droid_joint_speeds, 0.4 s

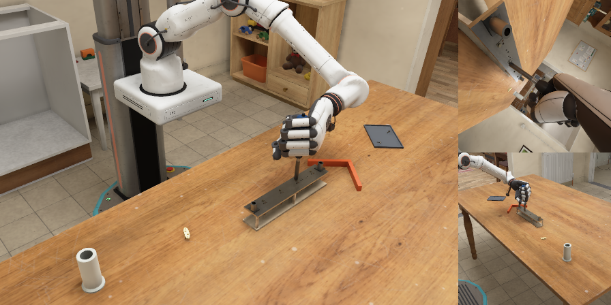R joints -15 53 71 150 -118 -105, 652 -97 167, -62 -77 -17, 78 -60 -16, 0, tips 49 91 146, 29 59 91, 8 55 93, -14 51 86, -31 49 81. Torso joints 448. Base. Camera 1228 -779 717, -60 58 -55, 69 73 1

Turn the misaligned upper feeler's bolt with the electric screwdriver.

[0.01, -0.01, 0.04, -0.03, 0.07, -0.03, 1.00, 0.000, 0.000, 0.000, 0.000, 0.000, 0.000, 0.000, 0.000, 0.000, 0.000, 0.000, 0.000, 0.000, 0.000, 0.000, 0.000, 0.000, 0.000, 0.000]
